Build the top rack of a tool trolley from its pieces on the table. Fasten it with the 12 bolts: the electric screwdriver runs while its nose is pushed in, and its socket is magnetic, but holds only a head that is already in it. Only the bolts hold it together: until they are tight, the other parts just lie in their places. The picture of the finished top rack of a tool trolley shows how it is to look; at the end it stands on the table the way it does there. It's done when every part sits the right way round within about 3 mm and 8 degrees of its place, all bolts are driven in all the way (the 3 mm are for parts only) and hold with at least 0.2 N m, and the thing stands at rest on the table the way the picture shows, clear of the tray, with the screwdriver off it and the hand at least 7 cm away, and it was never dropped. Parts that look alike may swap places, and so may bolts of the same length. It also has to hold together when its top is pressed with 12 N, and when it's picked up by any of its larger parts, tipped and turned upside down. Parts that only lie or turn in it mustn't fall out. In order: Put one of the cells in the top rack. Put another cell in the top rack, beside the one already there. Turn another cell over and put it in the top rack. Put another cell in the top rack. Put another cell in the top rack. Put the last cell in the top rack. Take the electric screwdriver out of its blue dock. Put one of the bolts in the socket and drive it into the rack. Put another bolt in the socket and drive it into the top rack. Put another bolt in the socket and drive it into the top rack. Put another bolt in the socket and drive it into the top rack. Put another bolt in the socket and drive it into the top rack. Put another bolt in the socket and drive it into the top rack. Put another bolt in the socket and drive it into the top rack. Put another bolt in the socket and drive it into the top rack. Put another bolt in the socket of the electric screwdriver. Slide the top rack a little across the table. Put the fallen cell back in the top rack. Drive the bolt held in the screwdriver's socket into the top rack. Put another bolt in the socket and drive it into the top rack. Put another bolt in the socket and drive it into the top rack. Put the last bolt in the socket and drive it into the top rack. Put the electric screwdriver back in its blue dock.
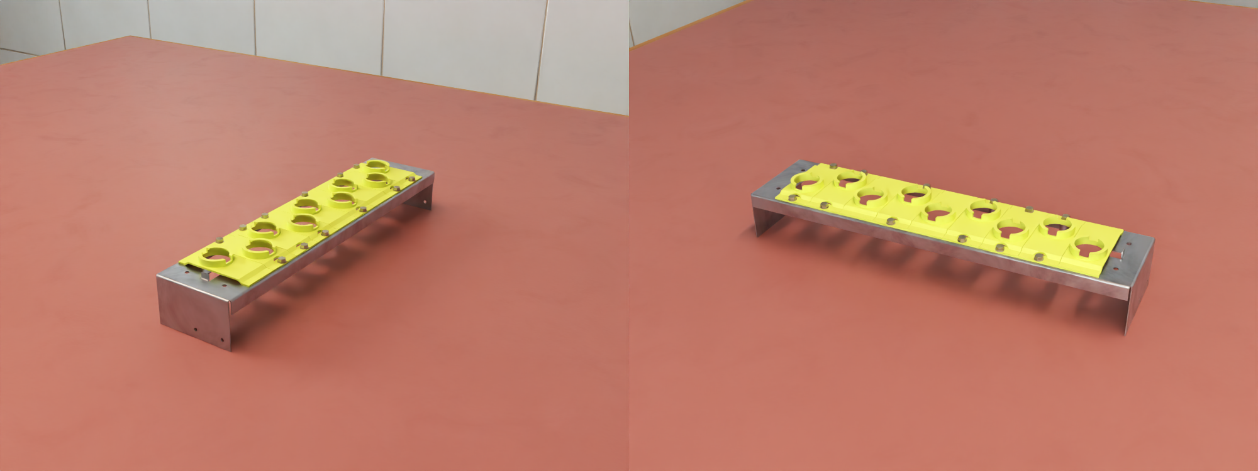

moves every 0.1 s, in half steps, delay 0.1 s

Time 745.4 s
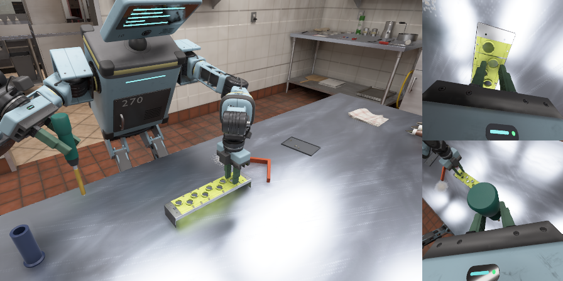C530 R420578376572569496495500400030e336593412 L517638423500600501562501422028e522584499

L499464502
L499468502
L500476500
L500484500
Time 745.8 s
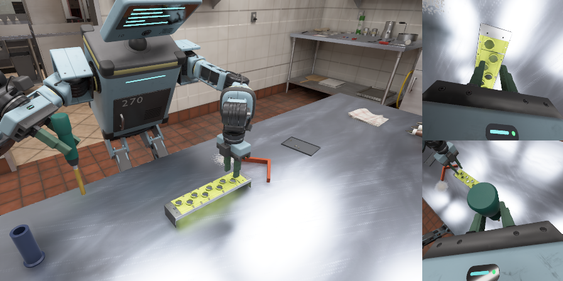C530 R420578376572569496495500400030e336593412 L517631423500600501562500422033e523581499

L500492500
hold
hold
hold
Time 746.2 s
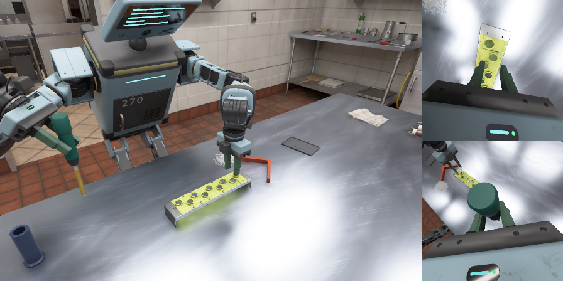C530 R420578376572569496495500400030e336593412 L517630423500600501562500422033e523580499

hold
hold
hold
hold
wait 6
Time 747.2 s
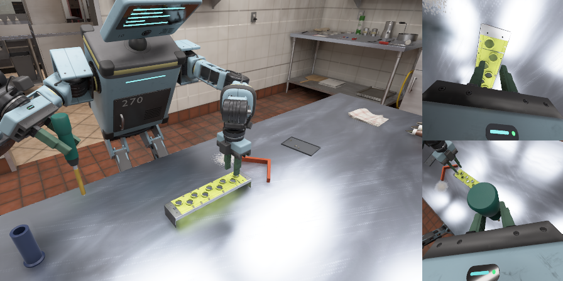C530 R420578376572569496495500400030e336593412 L517630423500600501562500422033e523580499

hold
hold
hold
hold
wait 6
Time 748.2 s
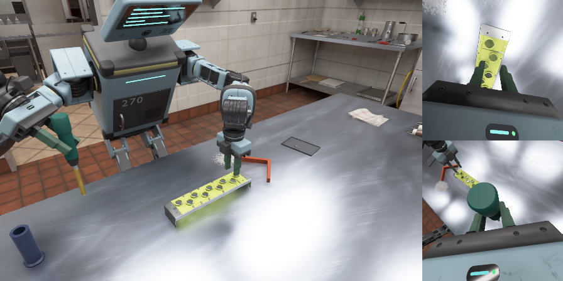C530 R420578376572569496495500400030e336593412 L517630423500600501562500422033e523580499

hold
hold
hold
hold
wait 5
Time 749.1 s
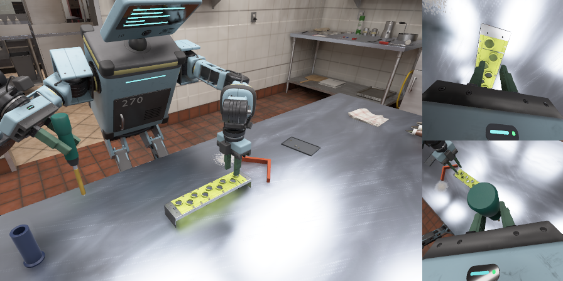C530 R420578376572569496495500400030e336593412 L517630423500600501562500422033e523580499

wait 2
L500498500
L500496500
L500494500
L500494500
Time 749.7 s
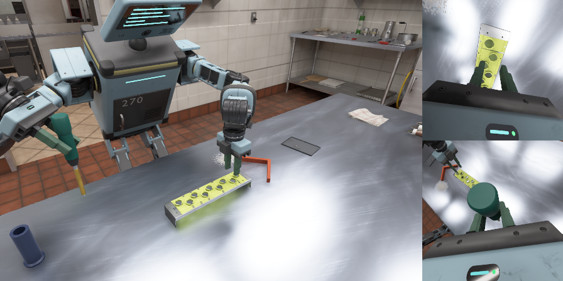C530 R420578376572569496495500400030e336593412 L517629423500600501562500422033e523580499

L500494500
hold
hold
hold
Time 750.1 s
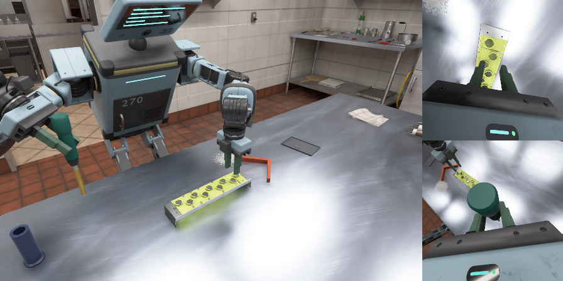C530 R420578376572569496495500400030e336593412 L517628423500600501562500422033e523579499

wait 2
B500501500
B499505500
B497511500
B495519500
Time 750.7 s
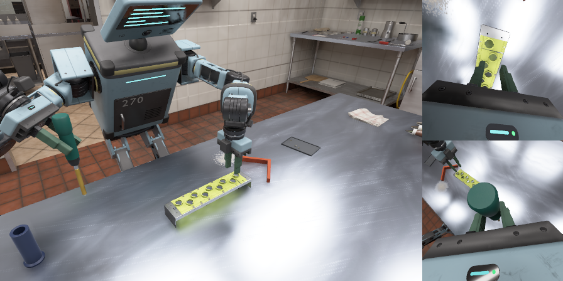C530 R421578376573569496495500400030e336593412 L518628423500600501562501422033e524579500

B494525500
L502500504 B493529500
B493531500
B492532500
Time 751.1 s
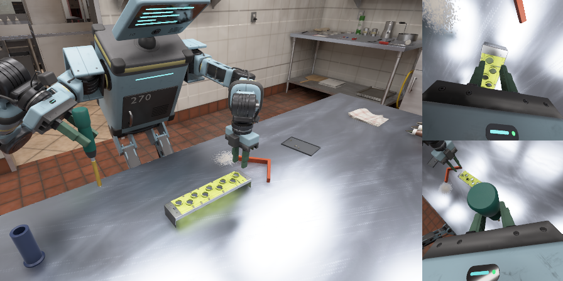C530 R428578386572569496495500400030e343593420 L525628433500600501562501422033e530579508

B492532500
B493530500
B494525500
B495519500
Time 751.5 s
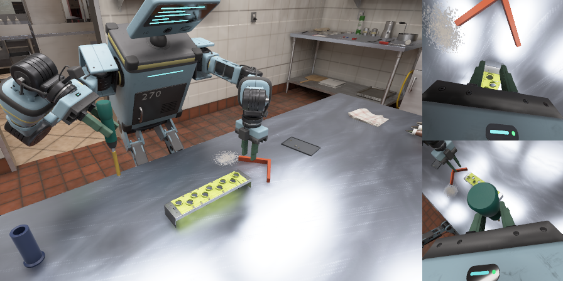C530 R438578397572569496495500400030e352593432 L534628444500600501562500422033e539579519

B497513500
B499507500
hold
hold
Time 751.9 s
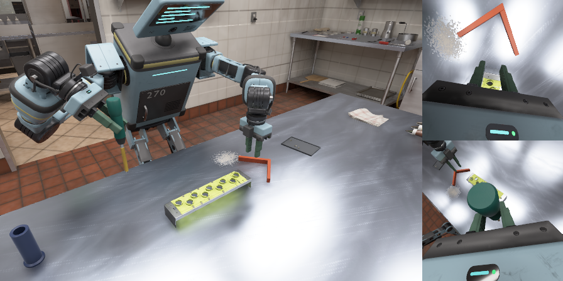C530 R441578401572569496495500400030e356593437 L538628448500600501562500422033e544579524

hold
hold
hold
hold
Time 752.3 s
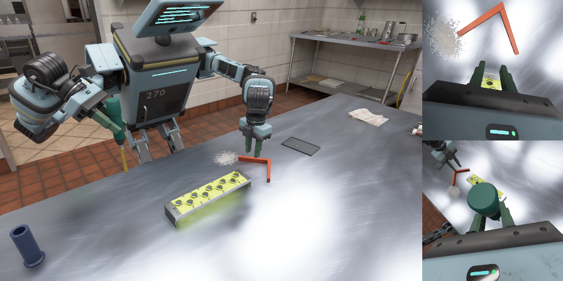C530 R440578400572569496495500400030e356593436 L537628448500600501562500422033e544579524

hold
hold
hold
hold
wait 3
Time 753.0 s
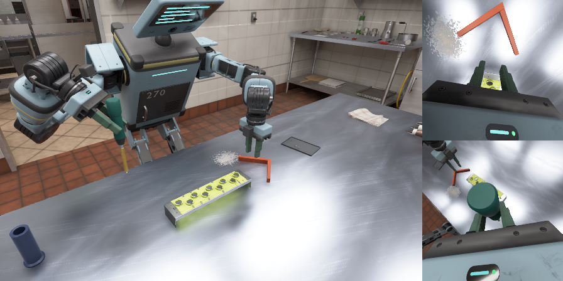C530 R441578400572569496495500400030e356593437 L537628448500600501562500422033e544579524

hold
hold
hold
hold
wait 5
